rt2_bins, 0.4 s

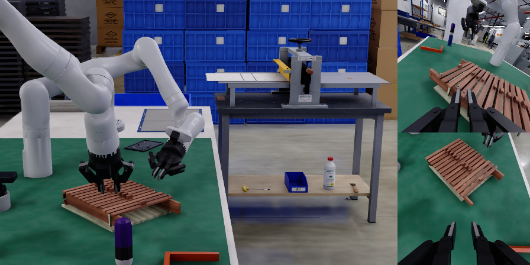R 389 -288 171, 0 50 -86, 100 0 0, 28. L 498 70 88, -32 -91 -27, -93 24 29, 10. Camera 585 -1731 669, 2 97 -24, 100 -2 0

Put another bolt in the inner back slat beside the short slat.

0 128 128 128 128 128 128 171 125 168 135 187 186 167 224
